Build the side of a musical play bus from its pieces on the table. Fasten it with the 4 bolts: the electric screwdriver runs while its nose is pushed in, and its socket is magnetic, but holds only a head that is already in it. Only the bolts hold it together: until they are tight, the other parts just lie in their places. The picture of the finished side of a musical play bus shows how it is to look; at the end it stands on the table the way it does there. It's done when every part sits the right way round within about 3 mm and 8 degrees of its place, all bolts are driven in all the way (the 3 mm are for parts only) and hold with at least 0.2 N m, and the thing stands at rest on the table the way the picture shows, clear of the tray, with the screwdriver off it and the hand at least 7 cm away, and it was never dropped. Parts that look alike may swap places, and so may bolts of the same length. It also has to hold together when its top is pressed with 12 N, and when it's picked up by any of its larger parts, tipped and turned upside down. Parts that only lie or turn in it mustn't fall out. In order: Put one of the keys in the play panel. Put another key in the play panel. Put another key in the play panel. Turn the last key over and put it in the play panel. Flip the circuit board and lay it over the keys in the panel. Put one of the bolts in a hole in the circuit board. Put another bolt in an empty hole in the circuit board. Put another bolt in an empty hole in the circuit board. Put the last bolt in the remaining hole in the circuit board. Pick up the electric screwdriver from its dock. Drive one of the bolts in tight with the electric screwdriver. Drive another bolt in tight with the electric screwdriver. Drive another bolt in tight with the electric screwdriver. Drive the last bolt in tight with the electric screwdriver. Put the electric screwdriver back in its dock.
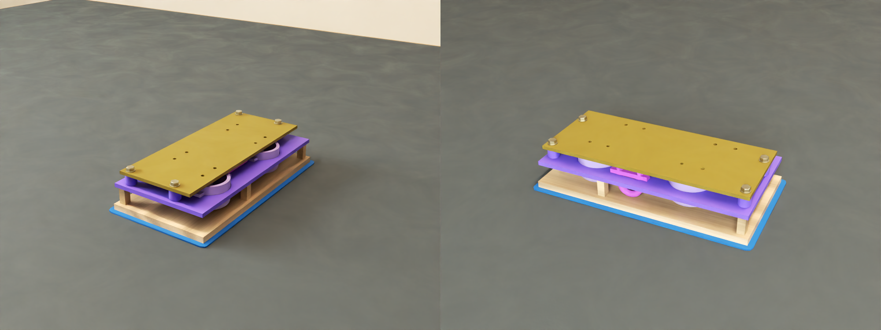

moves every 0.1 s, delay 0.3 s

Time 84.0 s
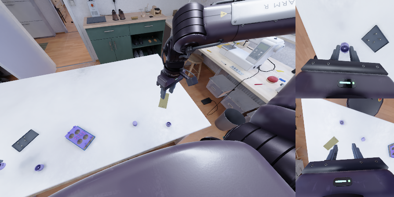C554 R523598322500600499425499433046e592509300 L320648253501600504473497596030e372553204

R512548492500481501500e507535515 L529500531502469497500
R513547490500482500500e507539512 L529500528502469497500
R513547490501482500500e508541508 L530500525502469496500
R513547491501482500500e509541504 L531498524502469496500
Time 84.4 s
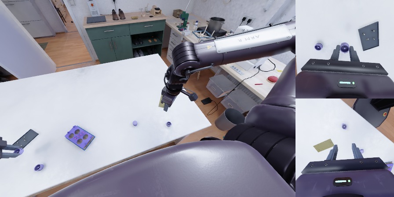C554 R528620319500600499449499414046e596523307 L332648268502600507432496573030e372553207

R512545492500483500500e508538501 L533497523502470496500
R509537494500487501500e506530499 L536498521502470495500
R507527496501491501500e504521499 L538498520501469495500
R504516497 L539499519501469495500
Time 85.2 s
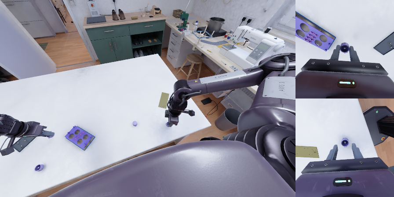C554 R536655313500600500489500401046e601551310 L361648290504599514401506487030e372554211

R501500500 L538503508501473494500
L529507506501480496500e500501510
L517510504501489498500
L507509500500495499500
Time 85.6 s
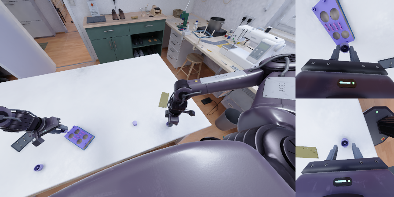C554 R536654313500600499489499401046e602551310 L378647296505598519418514445030e372555213

L502506497
hold
hold
hold
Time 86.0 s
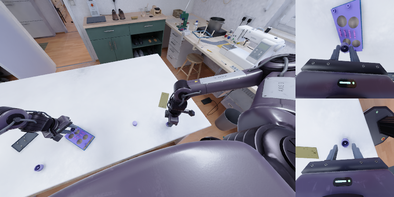C554 R536655313500600499489499401046e601551310 L387651298505598520432518429030e372556215

hold
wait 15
L500501499
L500502499
L501504499501500500500
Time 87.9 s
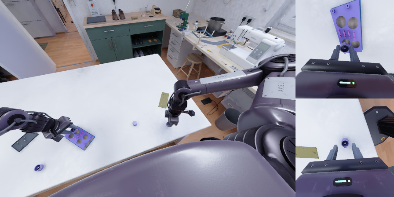C554 R536655313500600499489499401046e601551310 L387652297505598520432518429030e372556215

L501505498
L501506498
L501505498
L502504498
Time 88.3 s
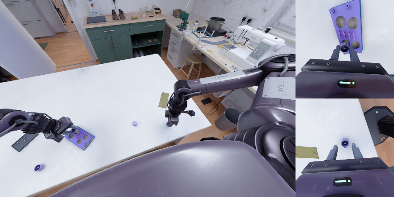C554 R536655313500600499489499401046e601551310 L387654297505598520432518429030e372557215

L502503498498501501500
L501503498495501502500
L500503499492500502500
L501503500490500502500
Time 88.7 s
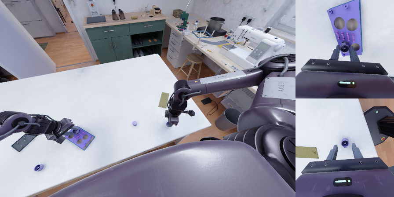C554 R536655313500600499489499401046e601551310 L387656297505598520432518429030e372557215

L501503500491500502500
L500503499494500502500
L500503499496500502500
L501503499497500501500
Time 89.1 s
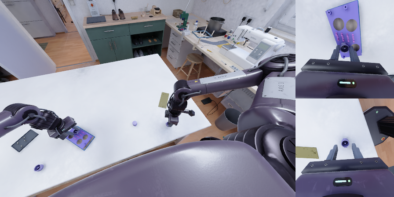C554 R536655313500600499489499401046e601551310 L387658297502600506431506428030e373558226

L500503498498500501500
L500502499499500500500
L500502499499500500500
hold
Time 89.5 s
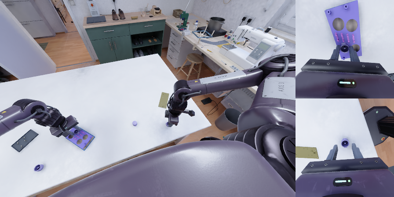C554 R536655313500600499489499401046e601551310 L387659297500600501431501428030e373559230

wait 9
L500501499500500500514
L500501499500500500506
hold
hold
hold
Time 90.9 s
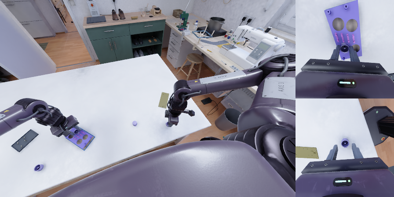C554 R536655313500600499489499401046e601551310 L387659297500600500431500428030e373559231

hold
L501499499500500500495
hold
hold
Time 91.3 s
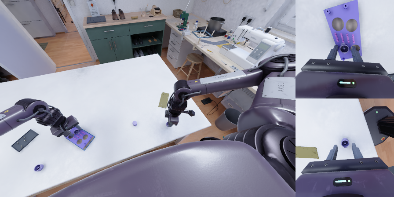C554 R536655313500600499489499401046e601551310 L387660297500600500431500428044e374559231

hold
L500499499501500500497
hold
hold
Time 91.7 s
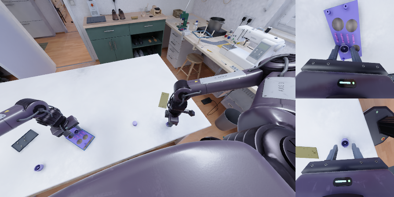C554 R536655313500600499489499401046e601551310 L387660297500600500431500428039e374559231

L501499500
hold
hold
hold
hold
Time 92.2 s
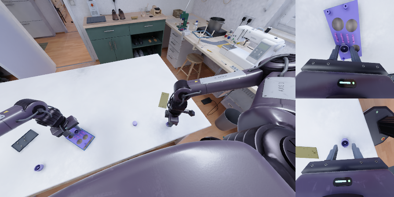C554 R536655313500600499489499401046e601551310 L387660297500600501431500428036e374559231

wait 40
R500501499
R500503498
R500507498500501500500
R500511499
R500512499501501500500
R500510499
